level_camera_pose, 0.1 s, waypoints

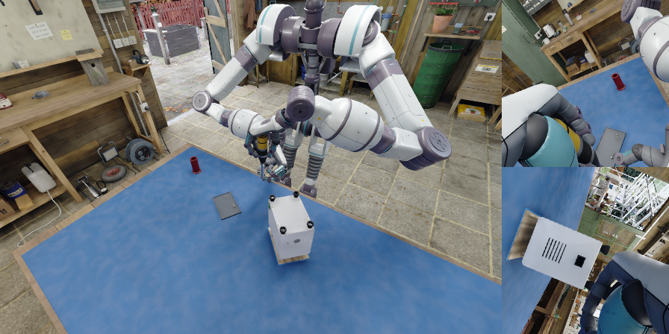R 14 646 707, -73 19 -66, 66 -5 -75, 0, tips 25 49 133, 28 67 135, 9 55 84. L 19 520 712, -4 100 2, 96 4 -28, 26, tips 21 -33 153, 33 -77 154, 8 -82 154. Base. Camera 843, -3 64 77, 100 5 0
R503661427427519434566495425000t500500500i500500500m500500500 L505630428496600502596504472026t500500500i500500500m500500500 B500500500

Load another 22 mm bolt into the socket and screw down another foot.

R503662427427520434566495425001t500502499i501496498 L505630428496600502596504472010t501468489i498512496m500520492
